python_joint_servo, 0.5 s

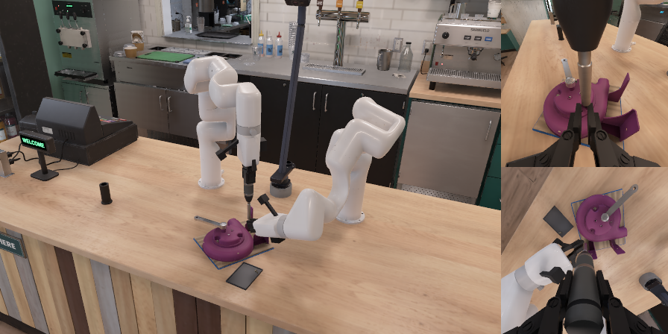R joints 33 17 13 81 -4 83 93, 462 58 324, 0 0 -100, -73 -68 0, 32. L joints -30 30 39 119 52 68 -137, 471 83 139, -31 -87 -38, -94 34 -1, 8. Camera 1584 590 962, -81 -38 -44, -43 90 0
right.servo_j([0.582, 0.290, 0.228, 1.405, -0.065, 1.451, 1.629])
right.gripper.move(0.032)
left.servo_j([-0.515, 0.519, 0.677, 2.085, 0.910, 1.185, -2.387])
left.gripper.move(0.008)

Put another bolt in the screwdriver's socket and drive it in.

right.servo_j([0.582, 0.291, 0.228, 1.400, -0.063, 1.454, 1.628])
right.gripper.move(0.001)
left.servo_j([-0.526, 0.533, 0.662, 2.072, 0.890, 1.201, -2.392])
left.gripper.move(0.009)
